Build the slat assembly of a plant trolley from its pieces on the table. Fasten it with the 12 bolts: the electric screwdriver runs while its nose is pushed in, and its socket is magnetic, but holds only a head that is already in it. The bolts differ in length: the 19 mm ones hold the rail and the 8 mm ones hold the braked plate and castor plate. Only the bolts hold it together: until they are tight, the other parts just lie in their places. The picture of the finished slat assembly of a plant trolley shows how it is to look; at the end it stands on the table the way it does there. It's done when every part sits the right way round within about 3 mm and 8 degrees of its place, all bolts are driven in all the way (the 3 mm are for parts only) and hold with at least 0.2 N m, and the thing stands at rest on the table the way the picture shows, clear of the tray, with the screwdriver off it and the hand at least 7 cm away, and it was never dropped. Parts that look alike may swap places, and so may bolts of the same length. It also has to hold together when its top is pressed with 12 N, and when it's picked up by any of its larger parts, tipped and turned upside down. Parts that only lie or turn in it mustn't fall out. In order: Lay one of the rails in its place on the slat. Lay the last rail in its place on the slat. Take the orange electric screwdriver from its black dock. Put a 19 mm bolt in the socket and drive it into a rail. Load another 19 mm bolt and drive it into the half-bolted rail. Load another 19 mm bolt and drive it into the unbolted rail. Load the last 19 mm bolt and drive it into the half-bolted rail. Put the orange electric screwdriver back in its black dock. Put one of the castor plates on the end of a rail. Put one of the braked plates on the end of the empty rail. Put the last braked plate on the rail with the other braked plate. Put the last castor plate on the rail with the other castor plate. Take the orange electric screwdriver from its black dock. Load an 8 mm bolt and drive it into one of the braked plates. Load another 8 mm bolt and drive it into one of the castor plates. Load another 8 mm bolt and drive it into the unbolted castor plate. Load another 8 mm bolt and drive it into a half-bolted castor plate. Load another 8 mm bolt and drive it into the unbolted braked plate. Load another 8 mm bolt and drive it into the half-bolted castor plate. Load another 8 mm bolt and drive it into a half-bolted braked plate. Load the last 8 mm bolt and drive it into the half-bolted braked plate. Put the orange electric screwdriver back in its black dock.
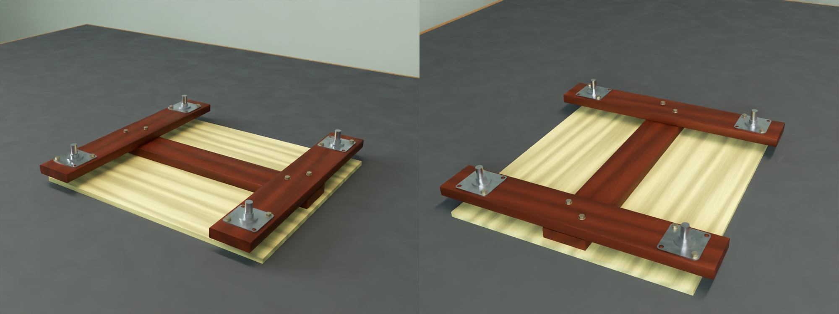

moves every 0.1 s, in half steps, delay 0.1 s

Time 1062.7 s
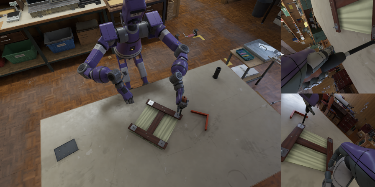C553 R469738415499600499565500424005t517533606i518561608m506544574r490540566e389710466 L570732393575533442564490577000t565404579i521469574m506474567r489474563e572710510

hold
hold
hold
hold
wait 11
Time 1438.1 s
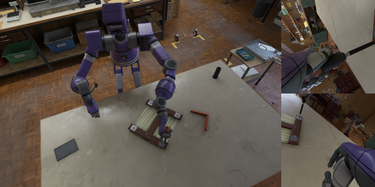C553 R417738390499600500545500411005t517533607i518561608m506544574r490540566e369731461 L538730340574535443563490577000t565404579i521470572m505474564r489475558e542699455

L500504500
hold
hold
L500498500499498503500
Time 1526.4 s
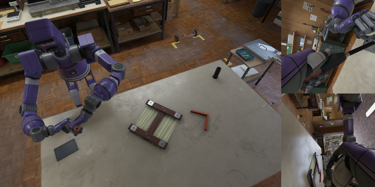C553 R388739366581558490536465587000t518540606i520553608m506544564r490542557e295733399 L407711337505577437595516528000t565404579i521471572m505474564r489475558e456687438

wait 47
R505498497
R514496493
R519494492
R516492492
R509490495
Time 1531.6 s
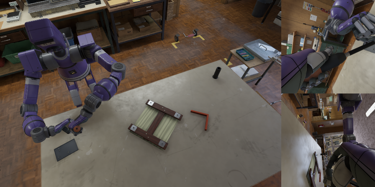C553 R391739364581558490536465587000t518540606i520553608m506544564r490542557e297732398 L407711337505577437595516528000t565404579i521471572m505474564r489475558e456687438

R504492498
R502494499
R502494499
hold
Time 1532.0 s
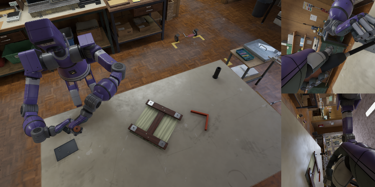C553 R392737364581558490536465587000t518540606i520553608m506544564r490542557e298732397 L407711337505577437595516528000t565404579i521471572m505474564r489475558e456687438

R501496497
hold
hold
hold
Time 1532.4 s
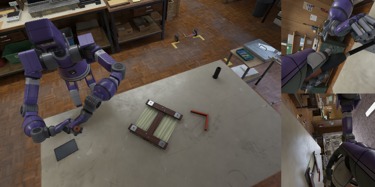C553 R392736363581558490536465587000t519540606i519553608m506544564r490542557e299731397 L407711337505577437595516528000t565404579i521471572m505474564r489475558e456687438

hold
hold
hold
hold
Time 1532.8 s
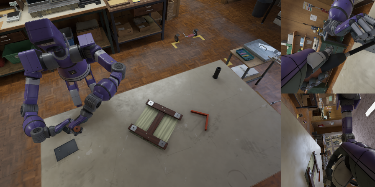C553 R392736363581558490536465587000t519540606i519553608m506544564r490542557e299731397 L407711337505577437595516527000t565404579i521471572m505474564r489475558e456687438

hold
hold
hold
hold
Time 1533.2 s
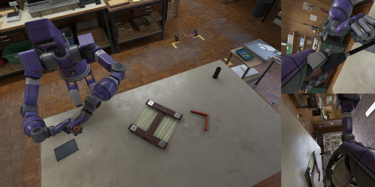C553 R392736363581558490536465587000t519540606i519553608m506544564r490542557e299731397 L407711337505577437595516527000t565404579i521471572m505474564r489475558e456687438

hold
Rt499503498
hold
R500498500498502501500 L500498500502498499500
R500498500496508505500 L501498502504492495500
R501496502495514507500 L502500504508486494500
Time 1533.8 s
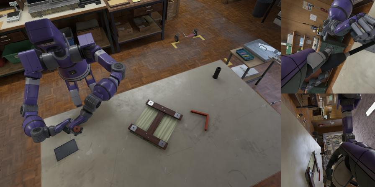C553 R392736363581558488537466587000t519540606i520553608m506544564r490542557e298731397 L407711337506578437595515529000t565404579i521471572m505474564r489475558e456687438

R501496502493518508500 L505500504509482491500
R501498502491518509500 L505498504509482491500
R501500502491518509500e475498500 L505500504507482492500
R502500504493516508500 L505500504507482492500e496472497
